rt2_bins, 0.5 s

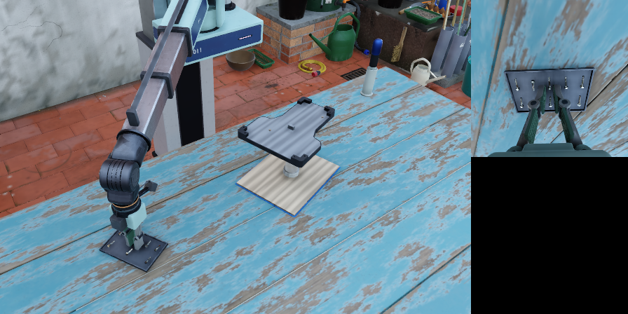R 642 -547 19, 1 -2 -100, 86 50 0, 13. Base. Camera 1348 -706 878, -63 42 -65, 55 83 0

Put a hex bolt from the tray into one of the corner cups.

0 128 128 127 128 128 128 233 128 128 128
